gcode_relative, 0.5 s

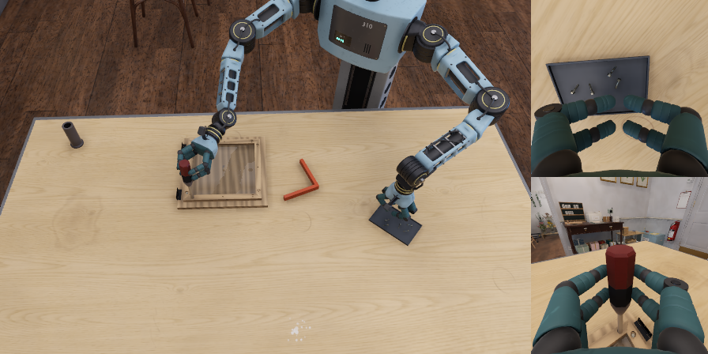R 797 -196 926, 98 10 -16, 10 -100 1, 25, tips 19 -20 131, 19 22 131, -19 22 131, -19 -20 130. L 469 384 797, 0 -1 -100, -18 -98 1, 8, tips 19 12 109, 19 -12 109, -19 -12 109, -19 12 109. Base. Camera 1314 446 1995, -49 -33 -81, -57 82 1

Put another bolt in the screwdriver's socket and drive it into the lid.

T1 G91 G1 X0.2 Y0.0 Z-1.2 A0.0 B0.0 C0.0 S10.3
T1 M100 (index) -2.0 -0.5 -0.8
T2 G91 G1 X0.3 Y0.1 Z-1.3 A0.0 B0.0 C0.0 S7.5
